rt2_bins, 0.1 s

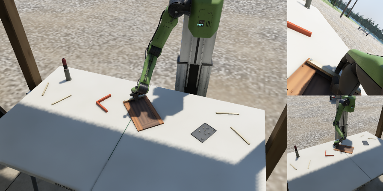R 193 -422 14, -6 -5 -100, -87 -49 8, 0, tips 18 37 106, 19 55 108, 6 44 64, -10 42 57. Base. Camera 1516 -159 1197, -75 -11 -65, -14 99 -1

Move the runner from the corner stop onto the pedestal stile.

0 128 128 127 128 128 128 255 128 128 128 128 128 128 128 128 128 128 128 128 128 128 128
